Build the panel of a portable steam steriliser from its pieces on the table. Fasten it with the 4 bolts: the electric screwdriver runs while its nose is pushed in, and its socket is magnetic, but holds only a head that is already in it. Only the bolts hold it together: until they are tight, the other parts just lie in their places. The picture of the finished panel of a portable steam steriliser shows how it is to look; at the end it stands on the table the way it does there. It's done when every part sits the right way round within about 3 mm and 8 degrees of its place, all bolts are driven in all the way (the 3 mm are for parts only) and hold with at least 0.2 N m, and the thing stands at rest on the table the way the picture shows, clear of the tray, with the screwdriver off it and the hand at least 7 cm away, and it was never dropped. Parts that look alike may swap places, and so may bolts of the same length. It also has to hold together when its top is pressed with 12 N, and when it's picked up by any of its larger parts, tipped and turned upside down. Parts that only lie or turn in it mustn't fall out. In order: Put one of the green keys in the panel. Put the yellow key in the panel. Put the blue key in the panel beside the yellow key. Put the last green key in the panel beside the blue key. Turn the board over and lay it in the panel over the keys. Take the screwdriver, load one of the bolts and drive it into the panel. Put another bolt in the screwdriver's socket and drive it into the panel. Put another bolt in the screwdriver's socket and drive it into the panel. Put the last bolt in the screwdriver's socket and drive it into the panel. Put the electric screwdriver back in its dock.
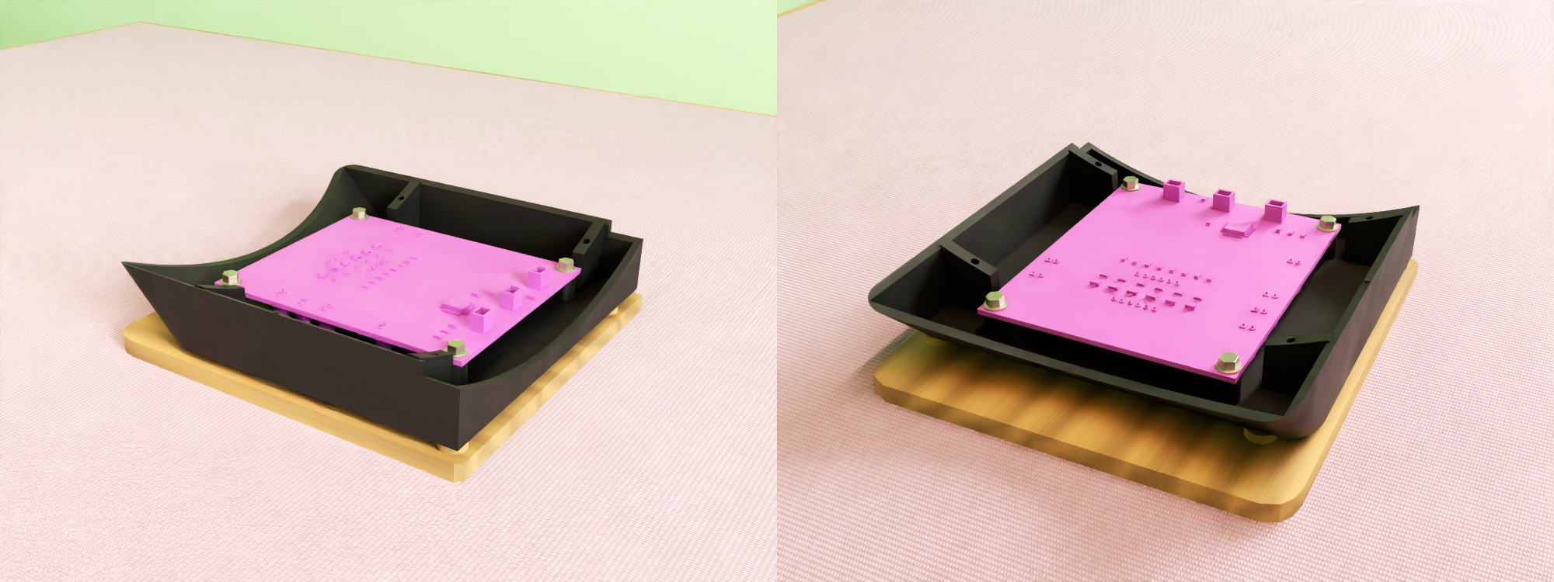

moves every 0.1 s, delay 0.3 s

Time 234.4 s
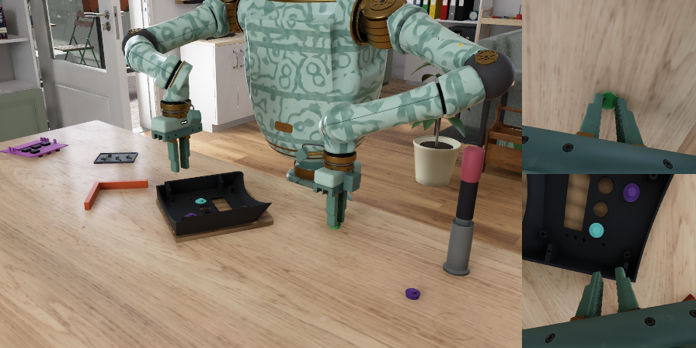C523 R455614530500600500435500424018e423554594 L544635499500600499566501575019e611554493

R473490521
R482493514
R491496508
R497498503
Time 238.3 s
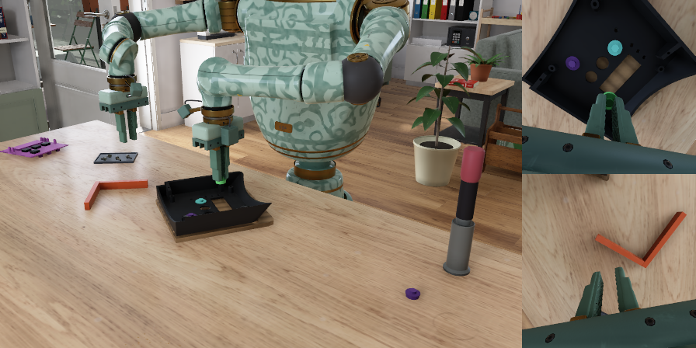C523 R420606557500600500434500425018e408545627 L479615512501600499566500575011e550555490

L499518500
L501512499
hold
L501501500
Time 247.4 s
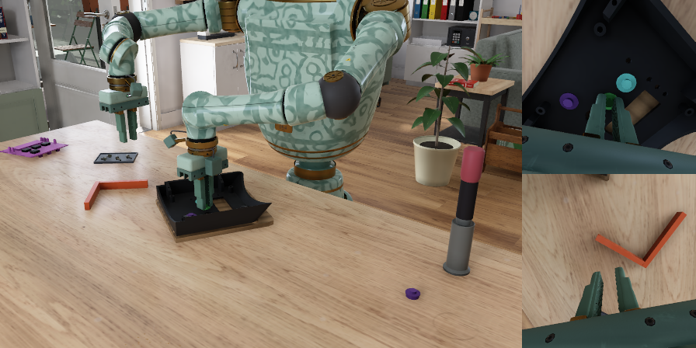C523 R421606557500600500434500425018e408545627 L472632514500600499566501575011e541564497

hold
L501499499
L501495499
L501489500
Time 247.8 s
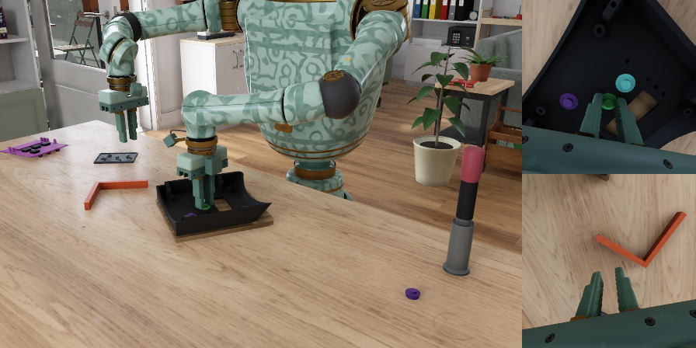C523 R420606557500600500434500425018e408545627 L472632514500600499566501575019e541564497

L501481501
L501474500e501489495
L501470500
L501471501
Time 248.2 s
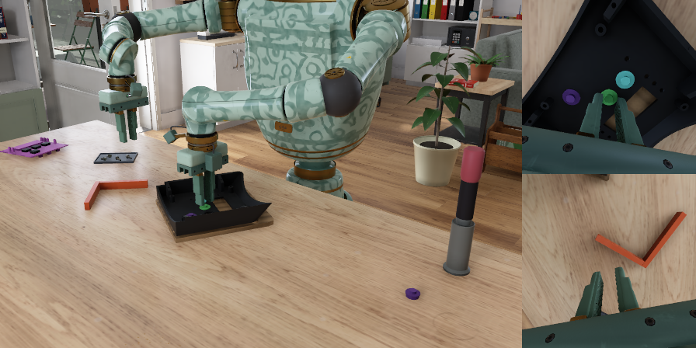C523 R420606557500600500434500425018e408545627 L472628514500600499566501575019e541562496

L501479501
L500488500
L500494500
hold
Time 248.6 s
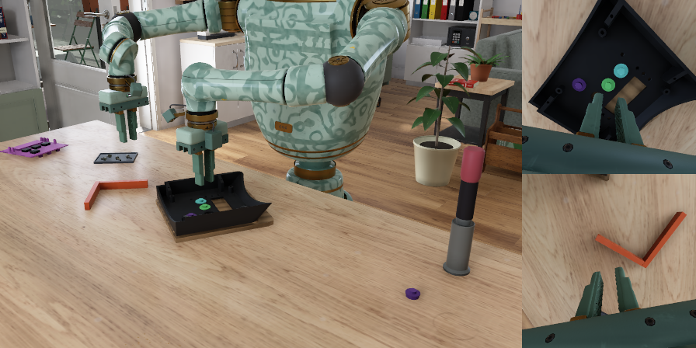C523 R420606557500600500434500425018e408545627 L472616514500600499566501575019e542556494

hold
hold
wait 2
B500505500
B500512500
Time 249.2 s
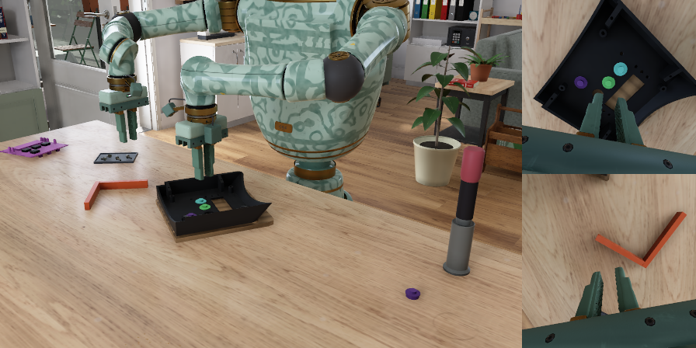C523 R420606557500600500434500425018e408545627 L472614514500600499566501575019e541554493

B500519500
B500527500
B500535500
B500541500
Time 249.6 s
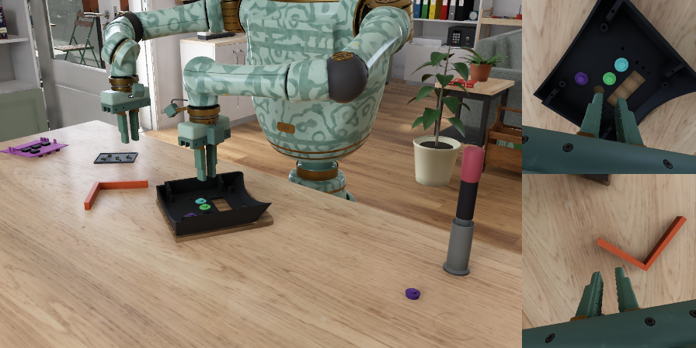C523 R423606555501600500434500425018e409545626 L475614511500600499566501575019e543554492

B500547500
B499553500
B499557500
R501499500 B500561500
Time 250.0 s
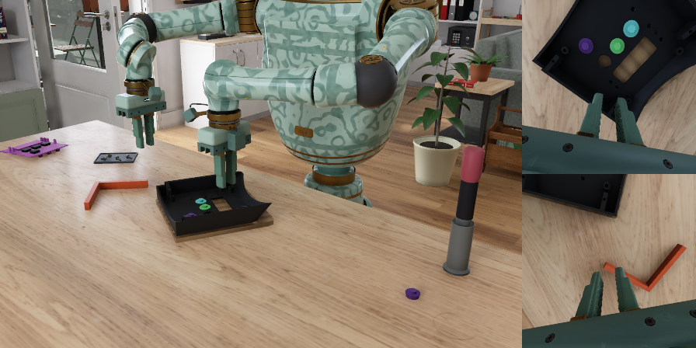C523 R435606544501600500434500425018e421545616 L487614501500600499566501575019e554554482

B500563500
B500566499
B500566499
B500565500
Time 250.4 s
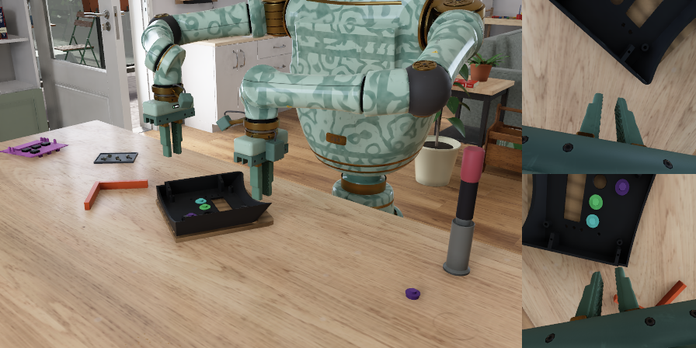C523 R455606527501600500434500425018e440545600 L507614484500600499566501575019e574554466

B499565500
B499563500
B500561500
B500555500
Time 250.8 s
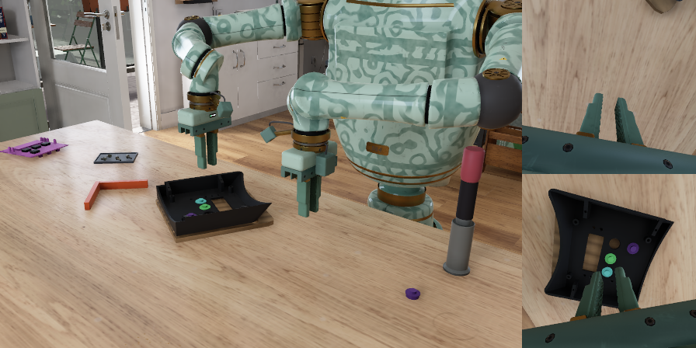C523 R477606509500600500434500425018e462545582 L529614466500600499566501575019e596554447

B500552500
B500546500
B500540500
B500533500
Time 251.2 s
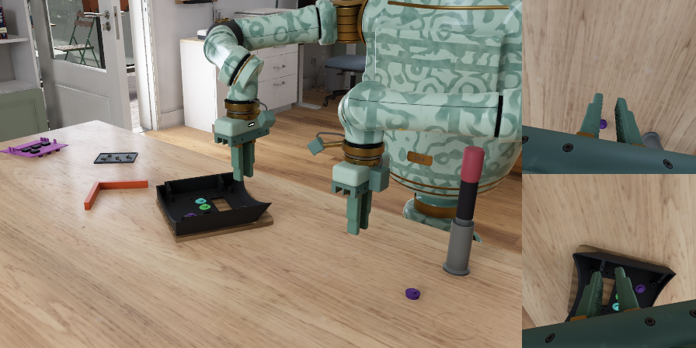C523 R497606492500600500434500425018e482545565 L549614449500600499566501575019e616554430

B500525500
B500518500
B500510500
hold
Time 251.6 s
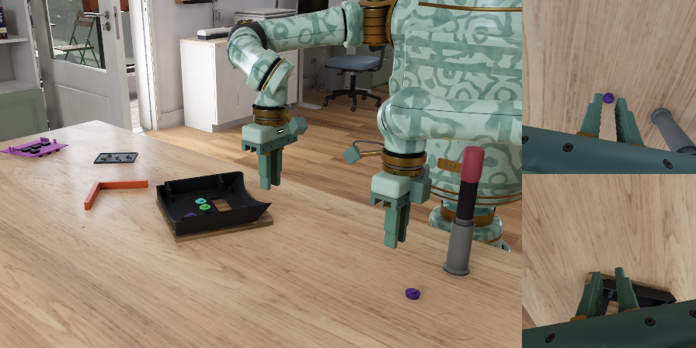C523 R510606481500600500434500425018e496545553 L561614438500600499566501575019e629554419

hold
hold
hold
hold
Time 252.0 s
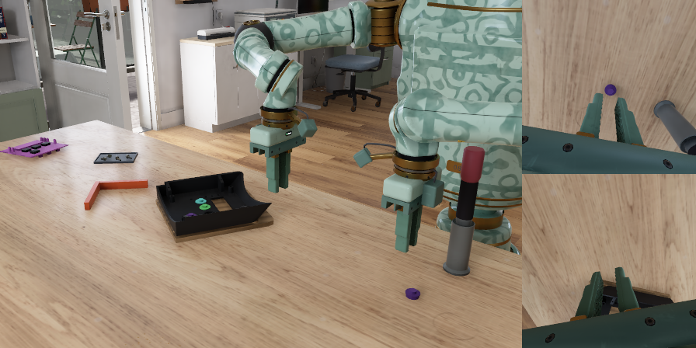C523 R512606479500600500434500425018e500545550 L564614436500600499566501575019e633554416

hold
hold
hold
hold
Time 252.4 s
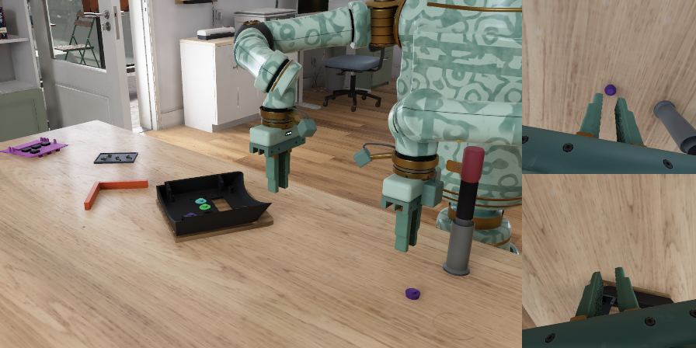C523 R512606479500600500434500425018e500545550 L564614436500600499566501575019e633554416

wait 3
L501500500
L503504499
L505510498
L508517496
L510522494
L508523495
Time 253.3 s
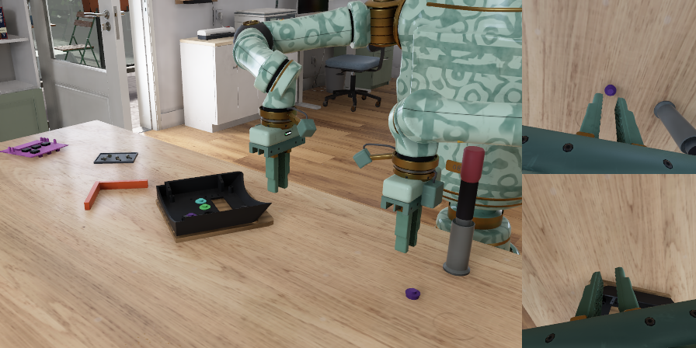C523 R512606479500600500434500425018e500545550 L564615436500600499566501575019e634555415

L505520497
L502514499
L501508501
L501503501
